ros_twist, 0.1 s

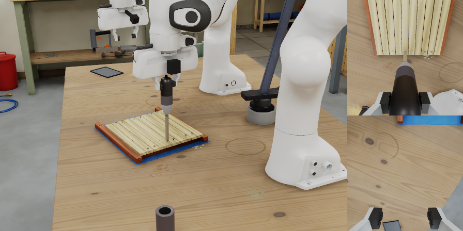R 440 -330 259, -5 14 -99, 93 36 0, 60. L 374 156 221, 1 0 -100, -93 -36 -1, 36. Camera 587 1299 625, -18 -90 -40, -98 21 -2

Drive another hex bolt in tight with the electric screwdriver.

right_twist: {linear: {x: 0.000, y: 0.000, z: 0.000}, angular: {x: 0.00, y: 0.00, z: 0.00}}
right_gripper: {position: 0.060}
left_twist: {linear: {x: 0.000, y: 0.000, z: 0.000}, angular: {x: 0.00, y: 0.00, z: 0.00}}
left_gripper: {position: 0.000}
